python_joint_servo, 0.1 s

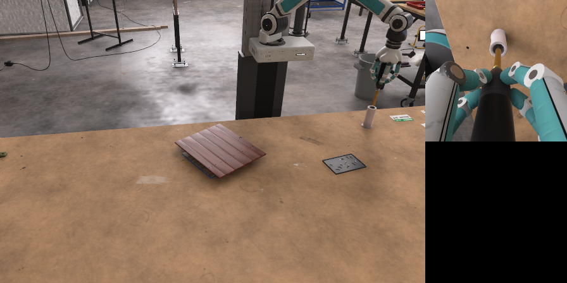R joints -35 38 76 -1 69 96, 570 360 250, -4 -3 -100, 50 -87 1, 27, tips 0 -22 146, 21 -7 147, 12 18 147, -13 17 146, -20 -6 146. Torso joints 672. Base. Camera 1864 -585 864, -82 11 -56, 14 99 0
arm.servo_j([-0.616, 0.666, 1.326, -0.013, 1.196, 1.670])
arm.gripper.move(0.027)
arm.move_thumb(0.000, -0.022, 0.146)
arm.move_index(0.021, -0.007, 0.147)
arm.move_middle(0.012, 0.018, 0.147)
arm.move_ring(-0.013, 0.017, 0.146)
arm.move_little(-0.020, -0.006, 0.146)
torso.move(0.672)
base.move(0.000, 0.000, 0.000)

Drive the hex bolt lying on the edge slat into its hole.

arm.servo_j([-0.616, 0.653, 1.301, -0.013, 1.238, 1.671])
arm.gripper.move(0.012)
arm.move_thumb(0.000, 0.003, 0.131)
arm.move_index(-0.013, 0.004, 0.122)
arm.move_middle(-0.006, -0.011, 0.123)
arm.move_ring(0.007, -0.010, 0.123)
arm.move_little(0.012, 0.003, 0.123)
